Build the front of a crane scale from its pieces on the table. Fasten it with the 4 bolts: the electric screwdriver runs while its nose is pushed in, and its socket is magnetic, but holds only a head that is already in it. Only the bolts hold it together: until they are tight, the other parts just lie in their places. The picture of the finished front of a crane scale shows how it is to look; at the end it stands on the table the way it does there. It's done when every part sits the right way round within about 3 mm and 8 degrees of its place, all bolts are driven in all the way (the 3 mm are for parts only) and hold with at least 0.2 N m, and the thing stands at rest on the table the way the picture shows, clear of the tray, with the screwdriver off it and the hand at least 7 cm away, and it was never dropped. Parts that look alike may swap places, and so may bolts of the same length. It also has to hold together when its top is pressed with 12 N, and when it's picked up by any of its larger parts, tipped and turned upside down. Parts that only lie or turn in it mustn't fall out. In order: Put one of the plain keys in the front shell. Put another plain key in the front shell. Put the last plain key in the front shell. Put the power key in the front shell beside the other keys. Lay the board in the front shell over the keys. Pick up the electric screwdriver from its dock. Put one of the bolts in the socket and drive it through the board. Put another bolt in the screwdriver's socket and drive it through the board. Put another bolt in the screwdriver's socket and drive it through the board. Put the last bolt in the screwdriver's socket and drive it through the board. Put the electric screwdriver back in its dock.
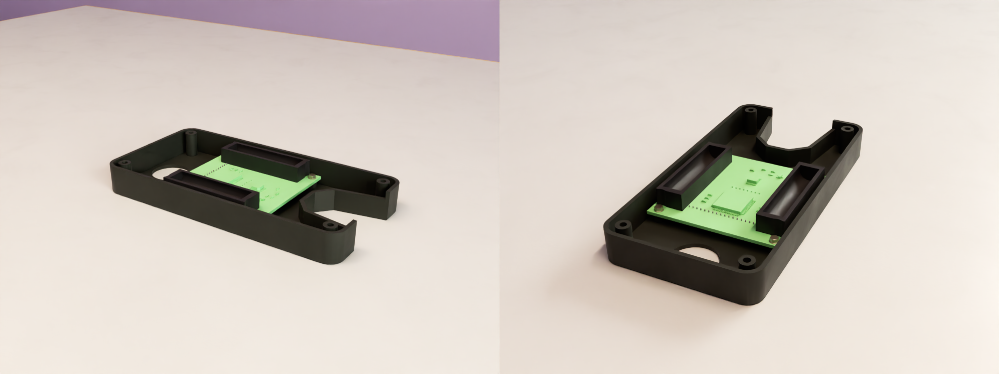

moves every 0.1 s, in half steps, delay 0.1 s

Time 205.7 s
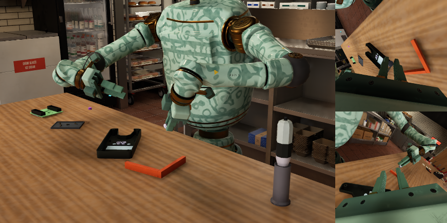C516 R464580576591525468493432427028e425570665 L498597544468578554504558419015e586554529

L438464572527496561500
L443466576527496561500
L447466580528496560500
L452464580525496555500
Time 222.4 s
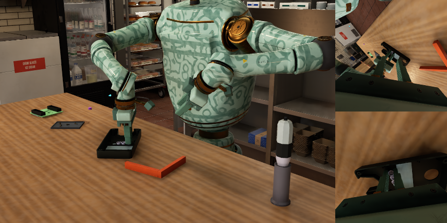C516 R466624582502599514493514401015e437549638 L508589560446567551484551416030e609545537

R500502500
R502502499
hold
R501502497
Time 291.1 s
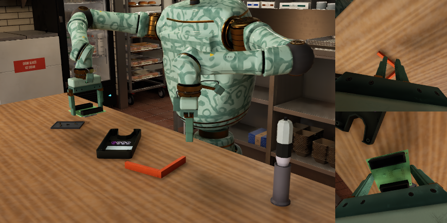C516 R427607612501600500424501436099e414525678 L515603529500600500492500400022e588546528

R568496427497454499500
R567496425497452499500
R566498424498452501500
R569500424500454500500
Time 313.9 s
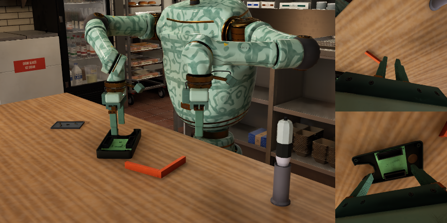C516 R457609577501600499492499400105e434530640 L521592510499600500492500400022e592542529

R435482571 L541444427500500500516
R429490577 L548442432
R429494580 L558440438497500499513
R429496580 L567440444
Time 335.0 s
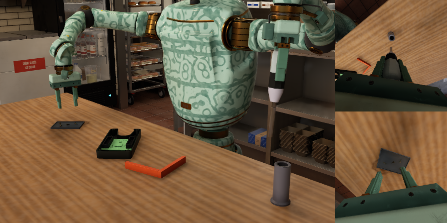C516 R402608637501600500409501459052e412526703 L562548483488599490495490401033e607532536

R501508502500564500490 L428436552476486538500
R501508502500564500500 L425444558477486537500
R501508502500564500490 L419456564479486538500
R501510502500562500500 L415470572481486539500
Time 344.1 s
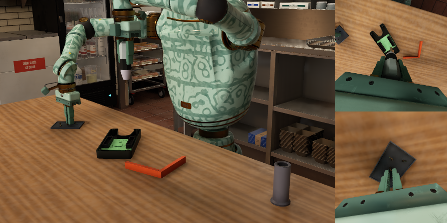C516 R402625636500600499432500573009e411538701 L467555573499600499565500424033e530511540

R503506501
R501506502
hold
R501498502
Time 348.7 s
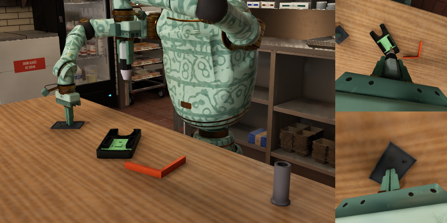C516 R402626636500600499432500573002e411539701 L467555573499600499565500424033e531511540

hold
hold
hold
hold
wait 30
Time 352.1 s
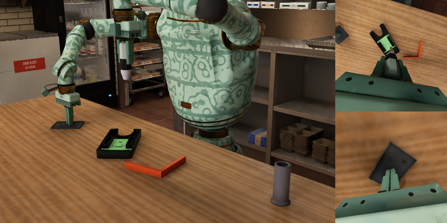C516 R402626636500600499432500573001e411539701 L467555573499600499565500424033e531511540

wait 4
R501490502
R501472502
R501444495497498499500
R506422487491490501500
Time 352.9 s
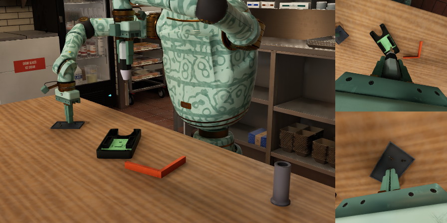C516 R402622636500600499432501573001e411537702 L467555573499600499565500424033e530511540

R512430470478478502500
R522462450462466502500
R528488437454460501500
R530496433450456502500
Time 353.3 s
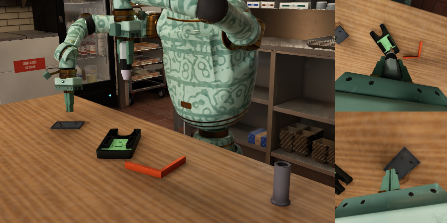C516 R405611630500599483422510561001e412534708 L467555573499600499565500424033e531511540

R532498432448456503500
R534498431448456503500
R533498434450456502500 L492496502
R530500436448456503500 L474498504
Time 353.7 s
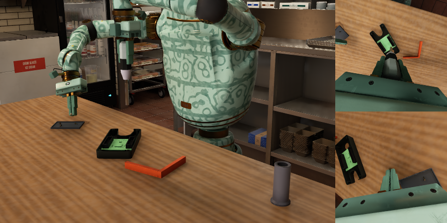C516 R412610614511585448406525522001e413541711 L467555573499600499565500424033e531511540

R529498439448456503500 L447498508
R530496440448456503500 L420496515
R529496443450456502500 L405494517
R530498445448456503500 L399496518
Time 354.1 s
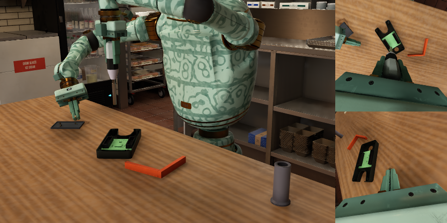C516 R419609601530562428405524481001e414552709 L454555575500600499565500424033e522511545

R532498444448456503500 L398496516501500502500
R535500445450458502500 L402496516
R536492446456462500500 L428510512
R536480446463470501500 L464532505
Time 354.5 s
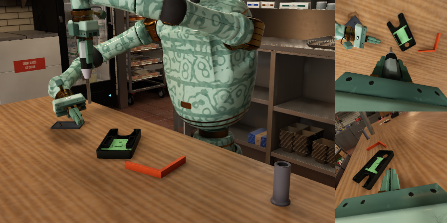C516 R425609590554536424417509446001e418569699 L433555578501600501565500424033e504514564

R534472455478480502500 L488538500
R529474467 L499532498
R518480483498500501500 L501518502
hold
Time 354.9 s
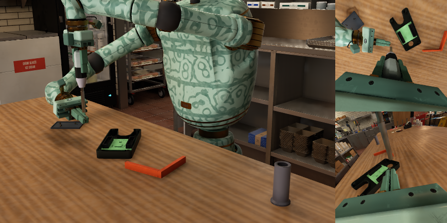C516 R431604581563526426424501435001e421573688 L430562578500600500565500424033e501519567

R503498501
hold
hold
hold
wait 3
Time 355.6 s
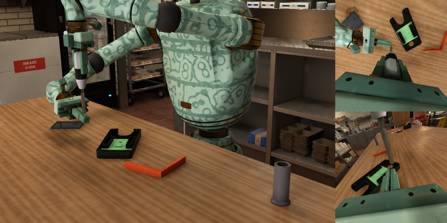C516 R431604581562526426423501436001e421573688 L430563578500600500565500424033e501519567

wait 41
L502500503
L505506509
L509508511
L509506511
L505504509
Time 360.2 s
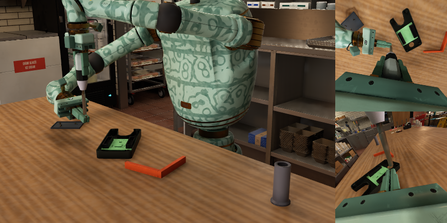C516 R431604581562526426423501436001e421573688 L430564579500600500565500424033e501520566

R501496502 L503502505
L502502503
L503502501
L503500501500510500500
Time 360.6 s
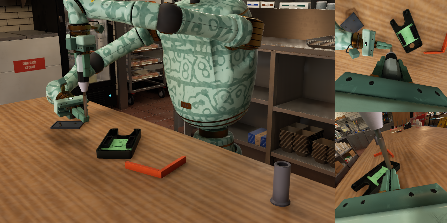C516 R431604581562526426423501436001e420573688 L431566581500600500565500424033e502520565

L502500499500530500500
L502500499500546500500
L502500499500552500500
R502496499497498499500 L503500501500554500500
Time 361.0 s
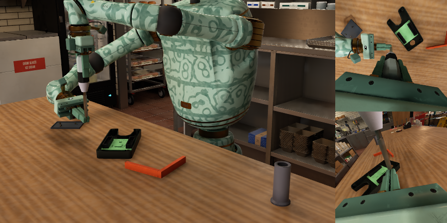C516 R431604581562526426423501436001e420573688 L431566580499600500549501413033e501522565

L501500502500554500500
L501500502499552498500
R501498502 L501498502500552500500
L501498502500552500500
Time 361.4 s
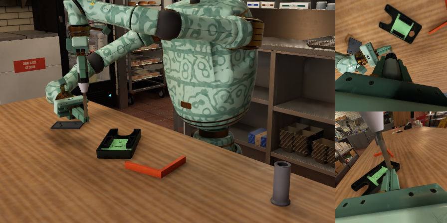C516 R431604580563525426424500435001e421573687 L431566580500600500512500401033e501525565

L500498500500552500500
L500498500500552500500
L503498501500552500500
L503498501500552500500
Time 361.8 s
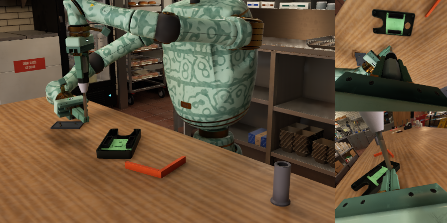C516 R431604581563525426424500435001e421573687 L431566581500600500473500404033e500527565

L503496501500552500500
L503498501500552500500
L503498501500554500500
L502498499500542500500
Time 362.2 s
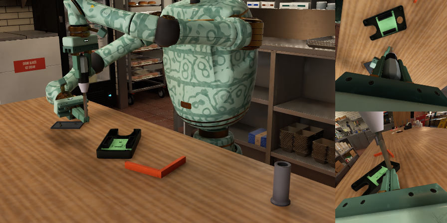C516 R431604581563525426424500435001e421573687 L431566581500600500439500421033e500530565

L503498501500522500500
hold
hold
hold
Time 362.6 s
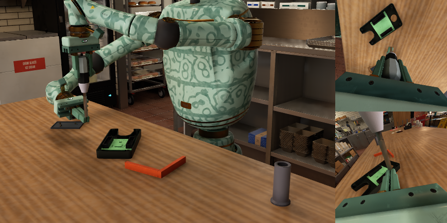C516 R431604581563525426424500435001e421573687 L431567581500600500424500435033e500531565

hold
R500498500500500500514
R500498500500500500511
hold
R503500501
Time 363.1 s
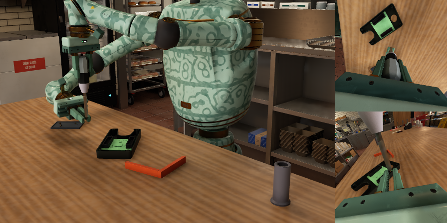C516 R431604580563525426424500435012e421573687 L431567581500600500424500435033e500531565

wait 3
R501498502 L501494502
L500492500
L501488502
L501484502
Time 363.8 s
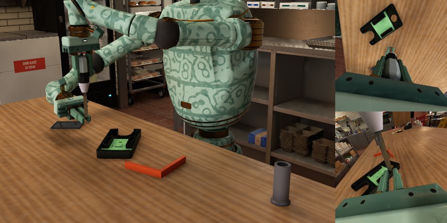C516 R431604581563525426424501435012e421573687 L431566581500600500424500435033e500531566

L501480502
L503480501
L503486501
hold
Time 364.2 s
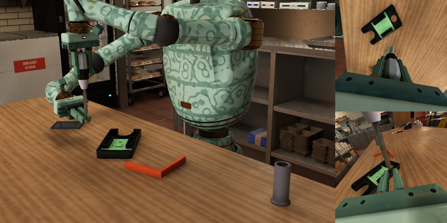C516 R431604581563525426424501435012e421573687 L431563581500600500424500435033e499529566

L501496502
hold
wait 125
R499498503 L504498502500498500500
R492502514 L510502506500490500500
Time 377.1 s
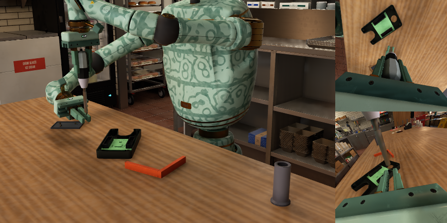C516 R431604581563525426424501435012e421573687 L431563581500600500424500435033e499528566

R490506515502496503496 L519506509500478500500
R504512495509484511500 L530512512500462500500e518510468
R526518469515472517493 L540518516500452500500
R545524450518468519500 L546522519502446499500
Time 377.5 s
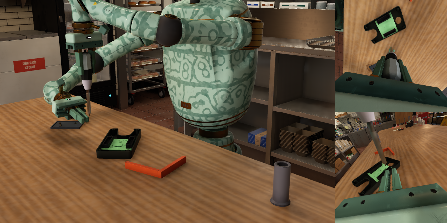C516 R430605582565529430427500432007e420572685 L435565582500600500436499423033e502530562

R553526445516470519500 L549522520502442499500
R550528452510482513500 L547522521500442500500
R543528463506492506500 L543528518500446500500
R532524476 L532540516502460499500
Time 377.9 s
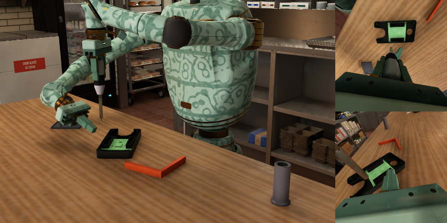C516 R440611571574543448442500418000e424567665 L444570586499600500472499404033e508529554

R524516486 L519546509502474499500
R515508494 L509542504
L504528502
hold
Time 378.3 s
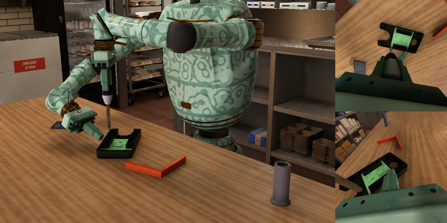C516 R445615567574545449443501418000e427569660 L448579588499600500492500400033e510533550

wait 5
L501498502
hold
hold
hold
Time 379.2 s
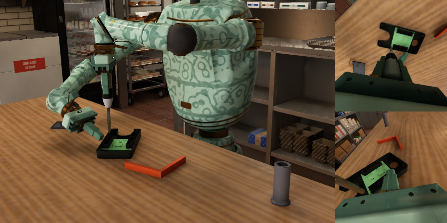C516 R445615567574545449443500418000e427569661 L448582588499600500492500400033e510534550

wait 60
R502502499 L500500500
R502508499 L499508498
R502514499 L497514499
R502512499 L498514501
R502508499 L499510503
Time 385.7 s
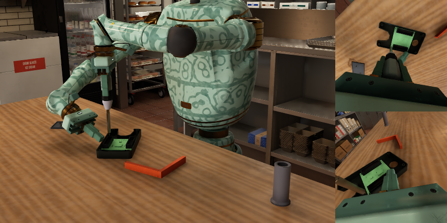C516 R445617567574545449443500418000e428570660 L448584588500600500492500400033e510536550

R502506499 L501508502
R502506499 L500508500e498514501
R501506502 L501506497
R499508503 L501502497
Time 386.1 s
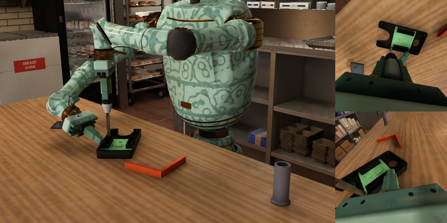C516 R446618567574544449443500418000e429571658 L448587588500600500492500400033e510538551

R499510503 L502498496
R502510503 L502498496
L502498496
R499510503 L502498496
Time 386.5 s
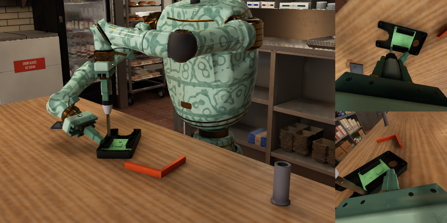C516 R446618567574544449443500418000e429571659 L448587587499600500492500400033e511539550

L502498496
R497510502502500503500
L499498498
L497500499
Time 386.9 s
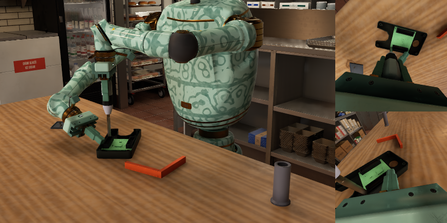C516 R446618567574543449443500418000e429571659 L448587587499600501492501400033e511539549

L496500500497500499500
hold
L500498500
L501498502
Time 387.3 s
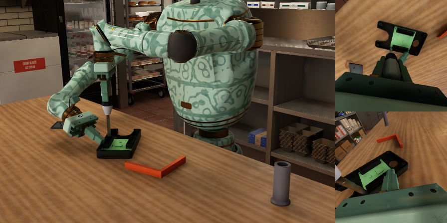C516 R446618567574543449443500418000e429571659 L448588587500600500492500400033e510539550

hold
hold
hold
hold
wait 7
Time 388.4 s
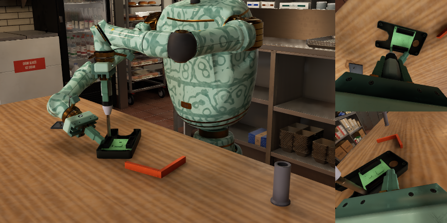C516 R446618567574543449443500418000e429571659 L448588587500600500492500400033e510539550

hold
hold
hold
hold
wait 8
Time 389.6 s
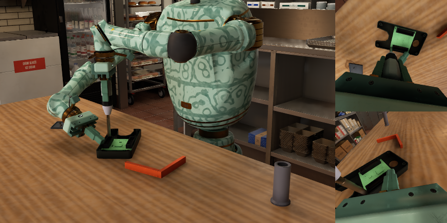C516 R446618567574543449443500418000e429571659 L448588587500600500492500400033e510539550

hold
hold
hold
hold
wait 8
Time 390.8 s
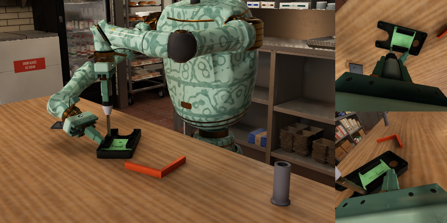C516 R446618567574544449443500418000e429571659 L448588587500600500492500400033e510539550

hold
hold
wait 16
L500500500
L501502502
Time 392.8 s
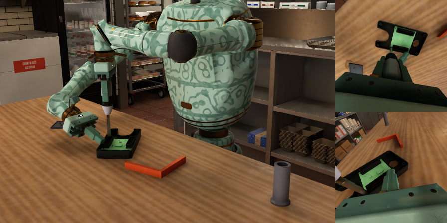C516 R446618567574544449443500418000e429571659 L448588587500600500492500400033e510539550

L501502502
L502500499
hold
hold
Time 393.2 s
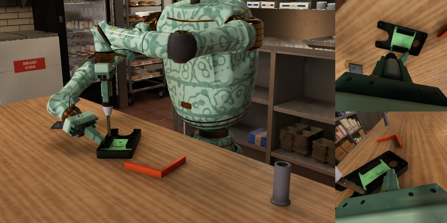C516 R446618567574544449443500418000e429571659 L448588587499600500492500400033e511540550

hold
hold
hold
hold
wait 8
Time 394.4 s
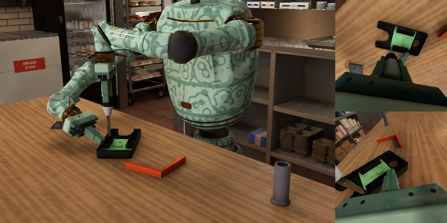C516 R446618567574544449443500418000e429571659 L448588587499600500492500400033e511540550

hold
hold
hold
hold
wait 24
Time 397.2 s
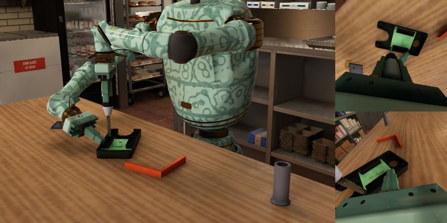C516 R446618567574544449443500418000e429571659 L448588587499600500492500400033e511540550

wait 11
L500500500
L500504500
L500508500
L500510500
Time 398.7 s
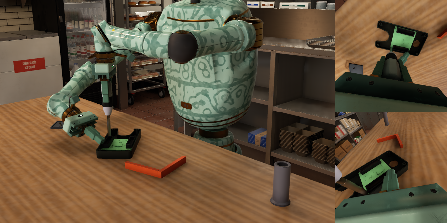C516 R446618567574544449443500418000e429571659 L448589587499600500492500400033e511540550

hold
L500508500
L500510500
hold
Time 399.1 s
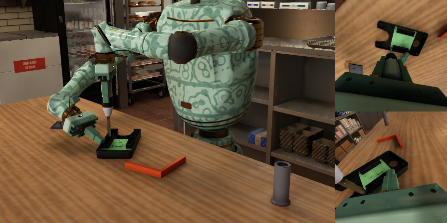C516 R446618567574544449443500418000e429571659 L448589587499600500492500400033e511540550

hold
L499510498
hold
hold
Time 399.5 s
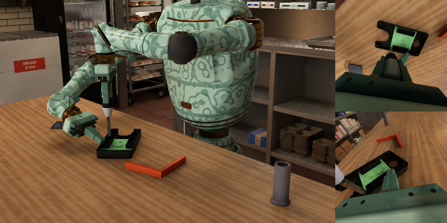C516 R446618567574544449443500418000e429571659 L448590587499600500492500400033e511541550

L500510500
hold
hold
L500510500
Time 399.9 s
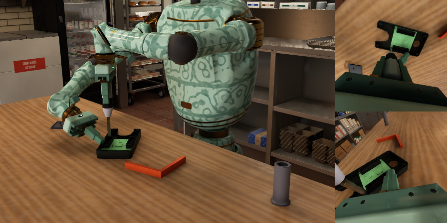C516 R446618567574544449443500418000e429571659 L448590587499600500492500400033e511541550

hold
L502512499
hold
L499510498
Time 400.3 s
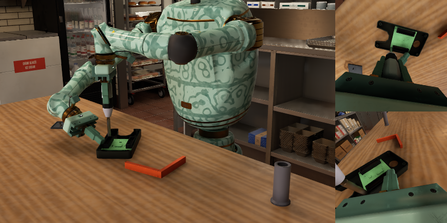C516 R446618567574544449443500418000e429571659 L448590587499600500492500400033e511541550

L499510498
hold
hold
L500512500
